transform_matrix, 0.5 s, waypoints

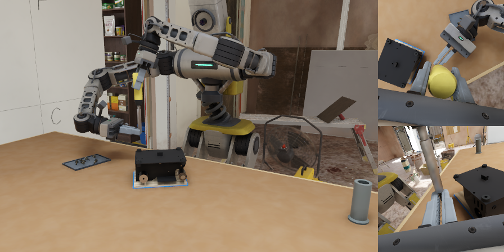R 384 -127 126, -37 92 -13, 93 37 0, 5. L 387 -123 292, 26 -22 -94, -65 -76 0, 34. Base. Camera 1280 602 418, -84 -48 -23, -50 87 0
right matrix: -0.047 0.929 -0.367 0.384 0.121 0.370 0.921 -0.127 0.992 -0.001 -0.129 0.126; gripper: 0.005
left matrix: 0.715 -0.647 0.265 0.387 -0.608 -0.762 -0.223 -0.123 0.346 -0.002 -0.938 0.292; gripper: 0.034
base: 0.000 0.000 0.000

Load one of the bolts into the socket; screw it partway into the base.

right matrix: -0.038 0.929 -0.368 0.388 0.136 0.370 0.919 -0.135 0.990 -0.015 -0.140 0.129; gripper: 0.020
left matrix: 0.715 -0.648 0.263 0.386 -0.606 -0.762 -0.229 -0.124 0.349 0.004 -0.937 0.290; gripper: 0.024
